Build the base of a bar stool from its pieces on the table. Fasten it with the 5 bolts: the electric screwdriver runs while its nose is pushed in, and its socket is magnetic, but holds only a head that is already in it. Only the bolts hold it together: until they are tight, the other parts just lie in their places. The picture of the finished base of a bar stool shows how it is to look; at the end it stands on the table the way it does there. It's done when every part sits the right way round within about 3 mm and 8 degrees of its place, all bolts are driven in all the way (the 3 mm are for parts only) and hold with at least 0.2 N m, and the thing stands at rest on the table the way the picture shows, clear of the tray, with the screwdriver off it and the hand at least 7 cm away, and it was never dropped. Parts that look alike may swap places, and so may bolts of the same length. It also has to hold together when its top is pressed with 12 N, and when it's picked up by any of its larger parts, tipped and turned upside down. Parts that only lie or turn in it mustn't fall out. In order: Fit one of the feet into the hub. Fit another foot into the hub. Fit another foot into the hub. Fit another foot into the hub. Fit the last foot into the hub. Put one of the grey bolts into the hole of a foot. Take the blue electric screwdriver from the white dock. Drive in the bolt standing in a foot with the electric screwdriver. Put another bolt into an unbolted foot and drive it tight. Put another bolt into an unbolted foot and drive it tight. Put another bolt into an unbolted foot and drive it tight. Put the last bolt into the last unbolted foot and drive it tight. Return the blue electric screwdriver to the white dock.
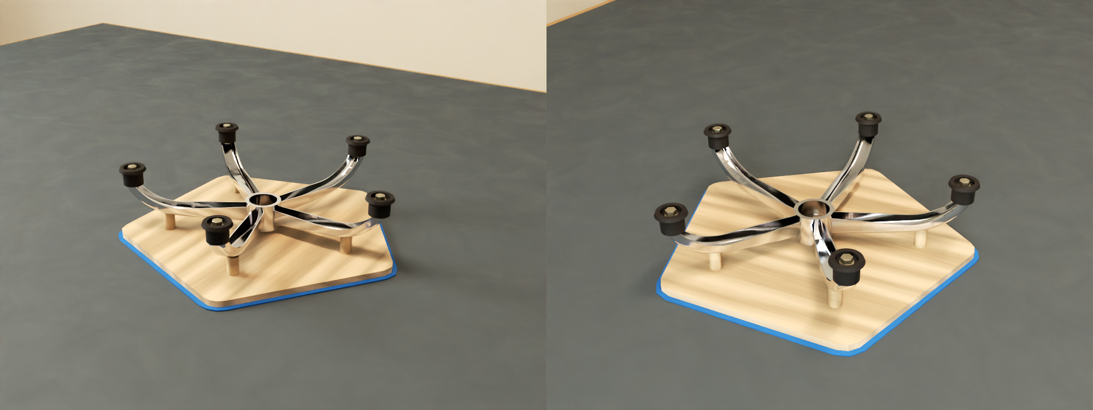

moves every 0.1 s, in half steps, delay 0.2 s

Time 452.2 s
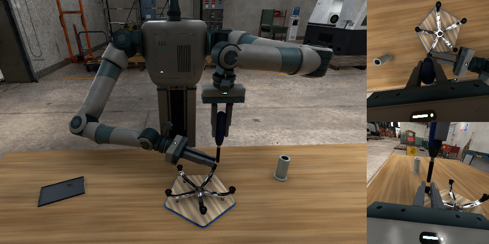C527 R530626410593522471471500404016e389613464 L531597409500600500400500498031e610540436

L498512502
L500510500
L500510500
hold
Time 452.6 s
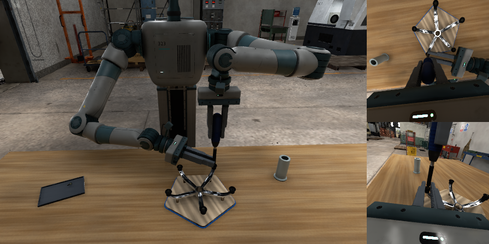C527 R530626410593522471471500404016e389613464 L529599410500600500400500498031e610541435

hold
L500502502
L500502504
hold
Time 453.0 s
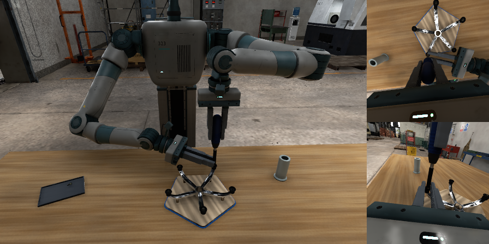C527 R530626410593522471471500404016e389613464 L529600410500600500400500498031e609541435

L502502506
L502502506
L502504508
hold
